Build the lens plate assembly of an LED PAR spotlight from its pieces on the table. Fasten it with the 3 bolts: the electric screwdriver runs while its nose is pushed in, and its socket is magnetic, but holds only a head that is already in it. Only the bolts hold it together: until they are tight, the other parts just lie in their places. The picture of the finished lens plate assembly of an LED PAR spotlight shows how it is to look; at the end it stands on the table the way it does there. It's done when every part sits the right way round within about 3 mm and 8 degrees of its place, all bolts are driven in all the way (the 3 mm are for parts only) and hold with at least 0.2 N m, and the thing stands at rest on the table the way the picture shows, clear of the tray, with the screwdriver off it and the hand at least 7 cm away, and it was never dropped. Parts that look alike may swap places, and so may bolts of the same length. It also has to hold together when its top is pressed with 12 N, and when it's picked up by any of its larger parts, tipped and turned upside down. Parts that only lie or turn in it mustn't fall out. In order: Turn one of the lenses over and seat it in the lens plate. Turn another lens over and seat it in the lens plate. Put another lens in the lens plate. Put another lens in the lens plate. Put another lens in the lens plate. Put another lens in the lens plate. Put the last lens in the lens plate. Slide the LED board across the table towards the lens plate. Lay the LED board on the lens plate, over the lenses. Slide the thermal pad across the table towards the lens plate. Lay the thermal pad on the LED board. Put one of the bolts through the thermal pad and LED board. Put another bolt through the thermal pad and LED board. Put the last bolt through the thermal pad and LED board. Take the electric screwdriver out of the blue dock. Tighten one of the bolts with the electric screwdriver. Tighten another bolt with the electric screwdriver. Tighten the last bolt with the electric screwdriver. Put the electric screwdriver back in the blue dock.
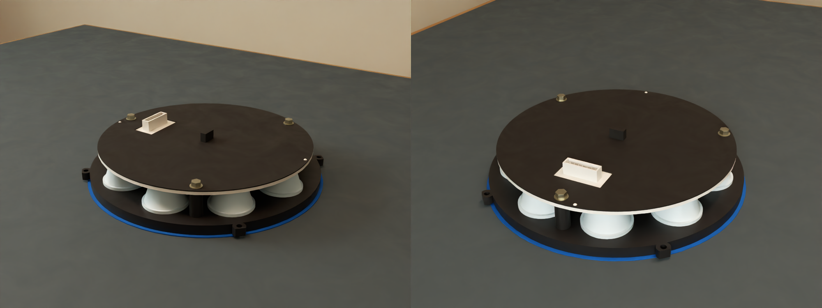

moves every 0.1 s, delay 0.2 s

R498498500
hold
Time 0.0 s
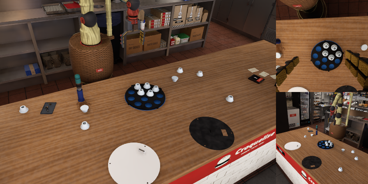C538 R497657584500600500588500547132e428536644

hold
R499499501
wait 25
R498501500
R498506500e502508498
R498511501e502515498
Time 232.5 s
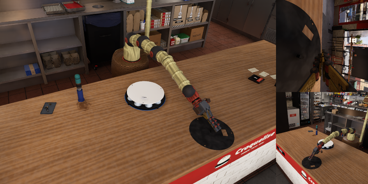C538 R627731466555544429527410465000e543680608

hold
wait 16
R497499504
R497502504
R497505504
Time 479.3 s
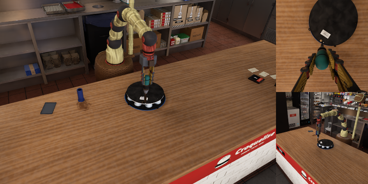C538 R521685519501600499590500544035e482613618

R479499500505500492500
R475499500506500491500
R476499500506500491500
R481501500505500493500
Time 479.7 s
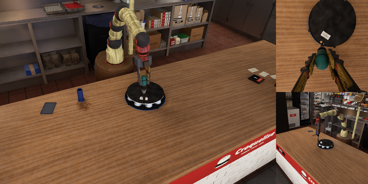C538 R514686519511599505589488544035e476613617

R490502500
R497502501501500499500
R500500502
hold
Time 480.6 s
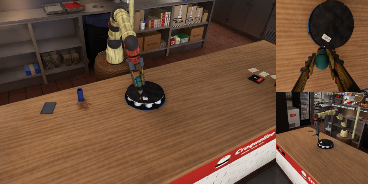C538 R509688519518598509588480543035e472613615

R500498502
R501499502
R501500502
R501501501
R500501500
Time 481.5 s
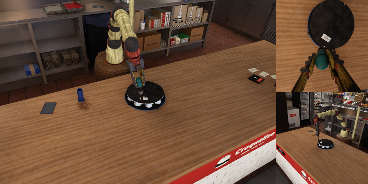C538 R510690519518598510588479543035e472614615

R501498502
R499497503
R498497503
R497498502
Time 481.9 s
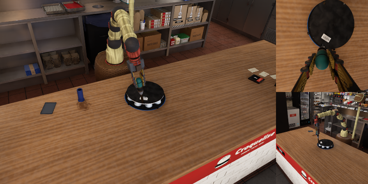C538 R510690519518598510588480543035e472614615

hold
R499499500
hold
R501499501
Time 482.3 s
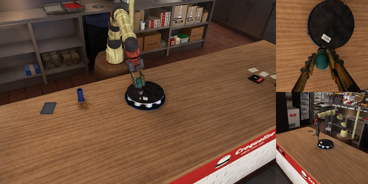C538 R509690519519598510588479543035e472614615

R502499503498500501500
R503499504498500502500
R504499504498500503500
R505499504498500503500
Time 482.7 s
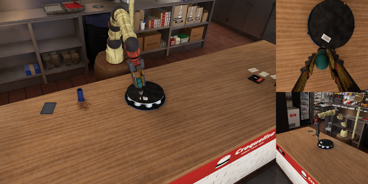C538 R510690520517598508588481544035e472613616

R505500504498500503500
R504499504498500503500
R504499503498500503500
R504499503498500502500
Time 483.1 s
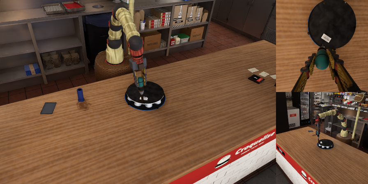C538 R512690521513599506589486544035e474612618

R504500503498500502500
R504499503498500502500
R505499504498500503500
R505499505497500503500
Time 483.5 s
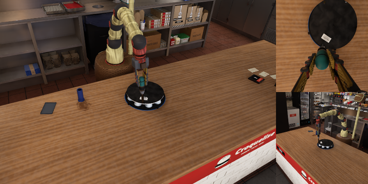C538 R514690522509600504589491544035e476611619

R505499505497500502500
R504499504498501502500
R504499503498500502500
R504500503498500502500
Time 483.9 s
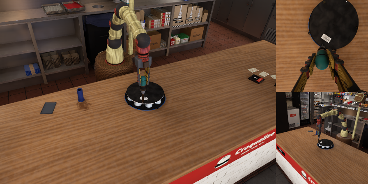C538 R517689523504600501590496544035e478610622

R503499503498500502500
R502500503
R501501502499500500500
R500502501
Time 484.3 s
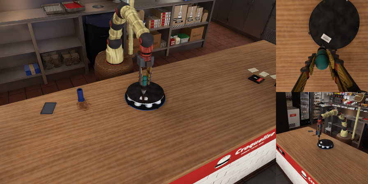C538 R518689524500600499590500544035e480610623

hold
R499502500
hold
R499502501
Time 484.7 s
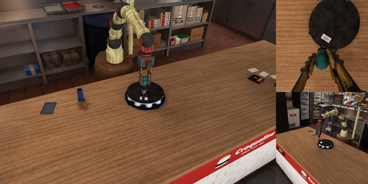C538 R518690524500600499590501544035e480610623

hold
hold
hold
R499501500
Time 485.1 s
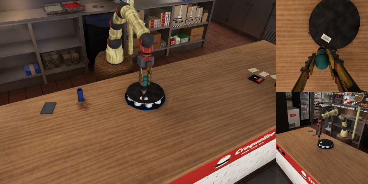C538 R518690524500600499590501544035e480610623

hold
hold
R499502501
hold
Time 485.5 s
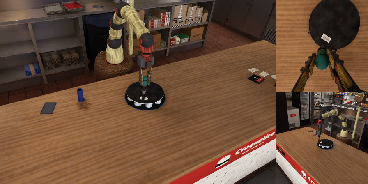C538 R518690524500600499590500544035e480610623

hold
R500502501
R500503501
hold
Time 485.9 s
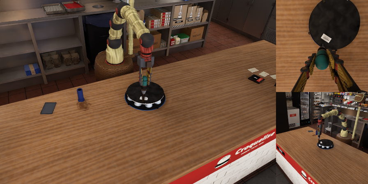C538 R518690524500600499590500544035e480610623

R499503501
hold
R499503501
hold
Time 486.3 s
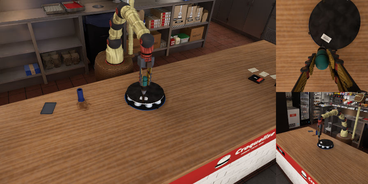C538 R518691524500600498590501544035e480610623

hold
R499503500
hold
R499502501
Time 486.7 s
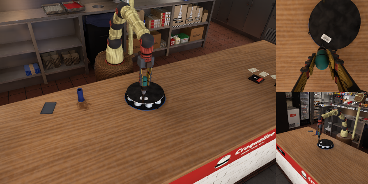C538 R518691524500600499590501544035e480610623

hold
R499502501
R499503501
hold
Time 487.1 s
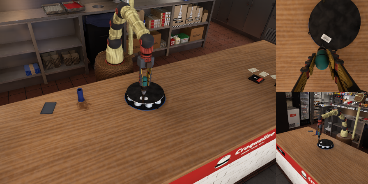C538 R518691524500600499590501544035e480610623

hold
R499502501
R499503501
hold
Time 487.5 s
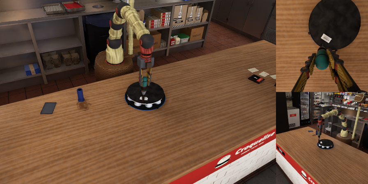C538 R518691524500600499590500544035e480610623

hold
hold
R500503501
hold
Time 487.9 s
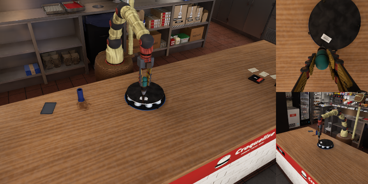C538 R518692524500600498590500544035e480610623

hold
hold
hold
hold
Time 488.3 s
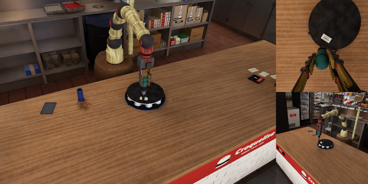C538 R518692524500600498590501544035e480610623

hold
hold
hold
hold
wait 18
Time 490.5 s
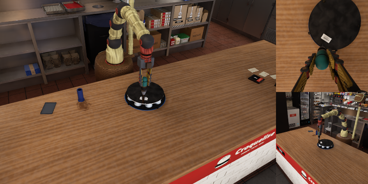C538 R518692524500600498590501544035e480610623

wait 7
R499501501
R500499501
R500496501
R499494501
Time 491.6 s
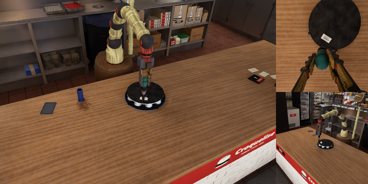C538 R518691524500600499590501544035e480610623

R500489502
R501483504
R508477512
R515478520
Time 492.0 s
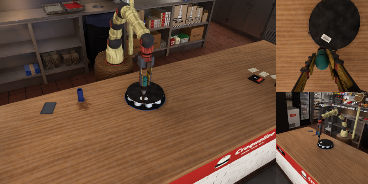C538 R519688524500600499590501544035e480609624

R524484528
R530489533
R532494536
R532494535
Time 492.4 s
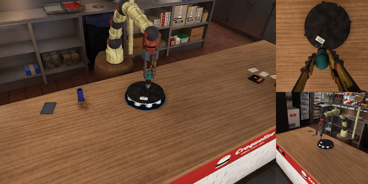C538 R529682535500600498590501544035e482605631

R532496535
R533498536
R532502536
R530503535
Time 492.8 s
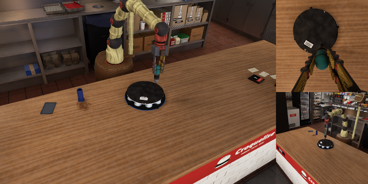C538 R544682549500600498590501544035e486602639

R523503529
R515502520
R507501510
hold
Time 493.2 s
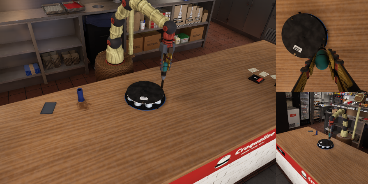C538 R555684561500600498590501544035e489601644

hold
hold
hold
hold
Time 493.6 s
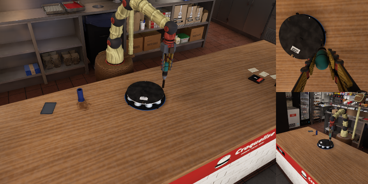C538 R556685561500600499590500544035e489601644

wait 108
R497497503500500499500
R493497505499500498500
R488498509498500496500
R484498514497500494500
R482500516496500493500
